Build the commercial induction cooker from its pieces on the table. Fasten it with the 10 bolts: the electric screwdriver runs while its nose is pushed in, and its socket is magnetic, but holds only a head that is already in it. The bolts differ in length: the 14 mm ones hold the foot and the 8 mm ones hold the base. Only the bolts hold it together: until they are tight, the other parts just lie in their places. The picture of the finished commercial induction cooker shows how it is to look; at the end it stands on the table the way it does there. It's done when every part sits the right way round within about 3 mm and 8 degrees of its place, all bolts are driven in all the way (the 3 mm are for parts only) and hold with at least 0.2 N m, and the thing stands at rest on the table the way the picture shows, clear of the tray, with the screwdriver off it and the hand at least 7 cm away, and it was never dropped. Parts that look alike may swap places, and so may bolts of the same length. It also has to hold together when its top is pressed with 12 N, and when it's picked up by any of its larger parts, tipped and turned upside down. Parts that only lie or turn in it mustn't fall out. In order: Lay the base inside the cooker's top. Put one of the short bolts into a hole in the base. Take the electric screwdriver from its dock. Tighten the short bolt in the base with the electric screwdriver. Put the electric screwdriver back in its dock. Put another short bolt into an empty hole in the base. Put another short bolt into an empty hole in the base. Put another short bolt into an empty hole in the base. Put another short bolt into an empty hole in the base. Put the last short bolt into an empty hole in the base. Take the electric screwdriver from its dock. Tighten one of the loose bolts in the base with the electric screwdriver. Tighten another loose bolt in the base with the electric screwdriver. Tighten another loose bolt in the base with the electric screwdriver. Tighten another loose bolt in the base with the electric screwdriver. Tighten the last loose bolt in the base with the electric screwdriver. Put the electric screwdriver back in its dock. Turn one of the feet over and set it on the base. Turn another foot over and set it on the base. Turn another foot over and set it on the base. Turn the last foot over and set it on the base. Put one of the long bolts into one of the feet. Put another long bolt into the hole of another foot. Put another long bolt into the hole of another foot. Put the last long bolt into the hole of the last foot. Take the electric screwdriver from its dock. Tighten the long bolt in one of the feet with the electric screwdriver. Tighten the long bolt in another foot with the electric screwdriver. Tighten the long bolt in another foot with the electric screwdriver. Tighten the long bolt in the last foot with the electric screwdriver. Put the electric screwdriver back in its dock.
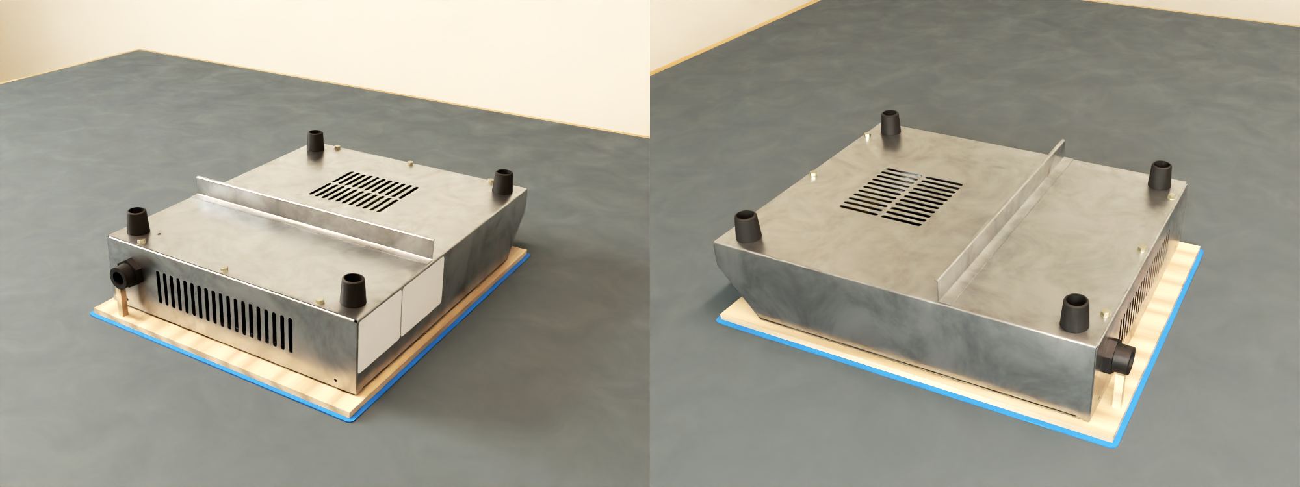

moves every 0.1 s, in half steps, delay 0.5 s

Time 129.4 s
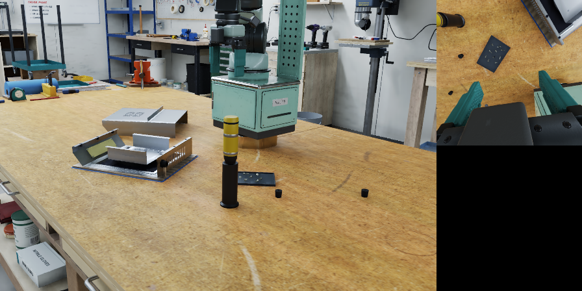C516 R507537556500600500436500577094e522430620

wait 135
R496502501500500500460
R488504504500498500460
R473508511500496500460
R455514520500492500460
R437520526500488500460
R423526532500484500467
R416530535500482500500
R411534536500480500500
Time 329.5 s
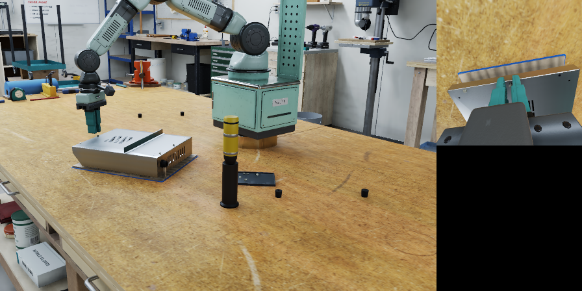C516 R399591595503600499535500594012e451476622

R583474473509502521506
R593482473511502524500
R595488472510504525500
R590496473510506525500
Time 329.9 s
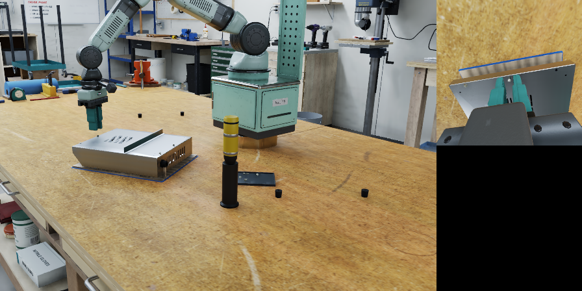C516 R402587595501600500535500594015e454472621

R591498470510506523500
R589500468512506521500
R594504467510508520500
R595506469510508520500
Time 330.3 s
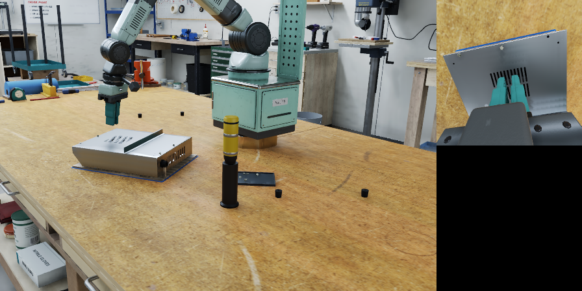C516 R420582589484598507536500593010e475457604

R593506470510510520500
R592506469509510518500
R595508469509512518500
R595510472510512515500
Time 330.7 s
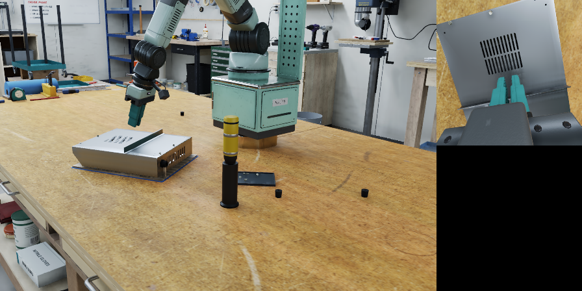C516 R437581584470595513540500592010e494456589

R596512473510514515500e615540489
R599512471510514513500
R597514468510516513500
R600518465509518511500
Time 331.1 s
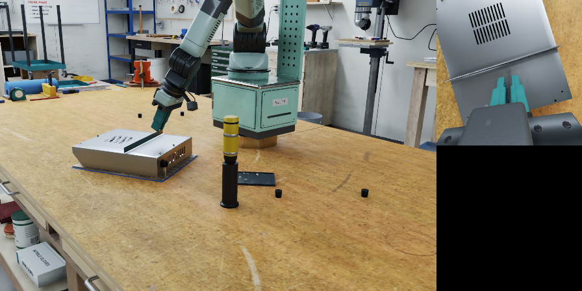C516 R456583577459588522546500589010e523462575

R600520465507518509500
R599520464506518508500
R601522464506520505500
R598526466506520505500
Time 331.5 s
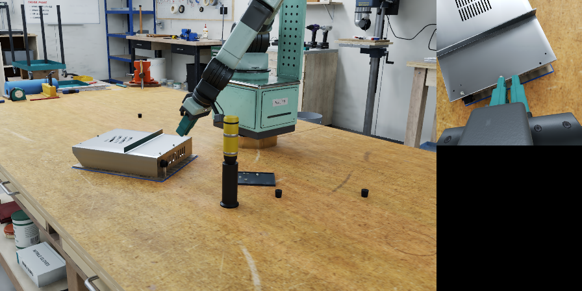C516 R476585572452582532555500584010e548471572

R595528469505520503500
R592532471504520502500
R589536474501520502500
R571538477501516502500
